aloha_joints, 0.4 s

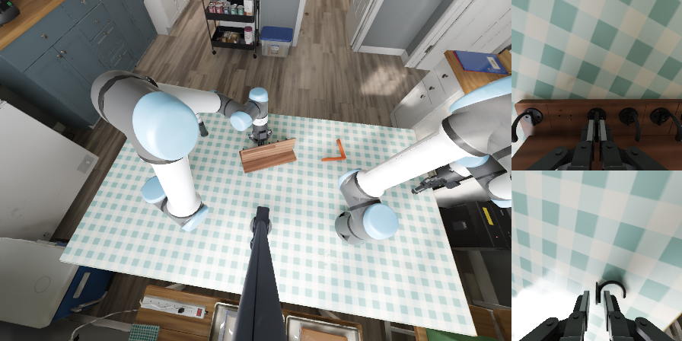R joints -69 14 120 114 99 -84, 293 -758 47, -26 25 -93, 24 -92 -31, 18. L joints 26 16 115 125 82 -131, 427 60 65, -16 -8 -98, 40 -91 1, 5. Camera -100 9 842, 42 6 -91, 15 -99 0
[0.447, 0.285, 2.008, 2.181, 1.435, -2.288, 0.06, -1.204, 0.236, 2.102, 1.995, 1.731, -1.463, 0.21]

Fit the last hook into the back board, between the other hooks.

[0.448, 0.288, 2.012, 2.190, 1.436, -2.286, 0.00, -1.208, 0.239, 2.110, 2.008, 1.726, -1.469, 0.21]
